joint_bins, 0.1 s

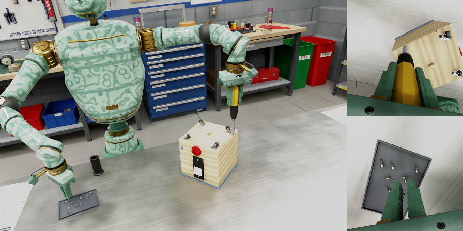R joints 65 34 -87 75 93 -83 117, 503 -223 51, 0 1 -100, -76 -65 -1, 9. L joints 105 55 -101 66 132 -110 46, 539 457 324, -1 -1 -100, 0 -100 1, 28. Torso joints 382. Base. Camera 1318 51 730, -87 19 -46, 26 96 -9

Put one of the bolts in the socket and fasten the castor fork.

128 128 128 128 128 128 128 22 127 128 128 128 127 129 127 0 128 128 128 128
